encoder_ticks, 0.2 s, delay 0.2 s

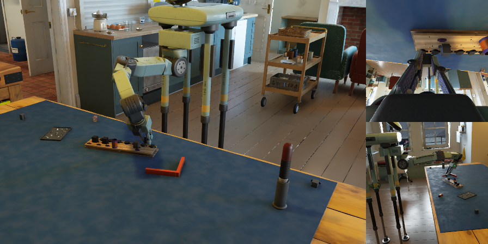R joints 10 99 -106 63 -54 112 -146, 699 176 75, -57 -19 -80, 31 -95 0, 19. Torso joints 618. Base. Camera 1797 1035 707, -79 -49 -37, -53 85 2
2164,3174,844,2762,1428,3317,387,19,618,0,0,2048

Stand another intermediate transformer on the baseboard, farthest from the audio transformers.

2160,3155,836,2753,1414,3308,381,10,618,0,0,2048
